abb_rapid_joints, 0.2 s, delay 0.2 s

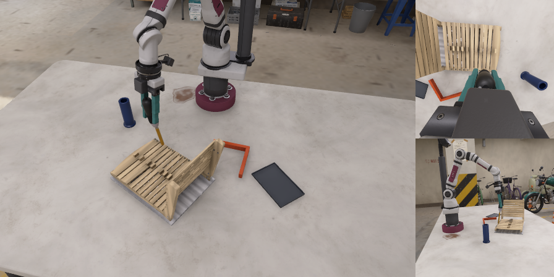R joints 18 16 109 -16 54 -3, 375 -125 194, 13 -7 -99, -46 -89 1, 31. Camera 993 191 765, -69 -16 -70, -22 98 -1
MoveAbsJ [17.5,16.2,108.6,-16.5,54.3,-2.8], vmax, fine, tool0;
g_MoveTo 31.1;

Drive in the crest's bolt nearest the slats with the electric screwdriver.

MoveAbsJ [18.6,7.2,122.9,-14.7,37.9,3.1], vmax, fine, tool0;
g_MoveTo 0.0;
